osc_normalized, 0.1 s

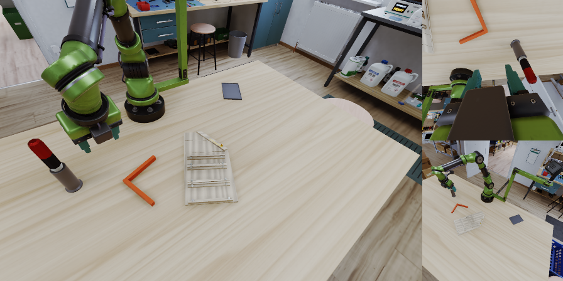R 317 -214 227, -38 -5 -92, 13 -99 0, 56. Camera 703 -203 584, -50 44 -74, 59 80 8

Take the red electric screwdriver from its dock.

[-0.065, -0.103, 0.039, -0.003, -0.078, -0.175, -0.19]
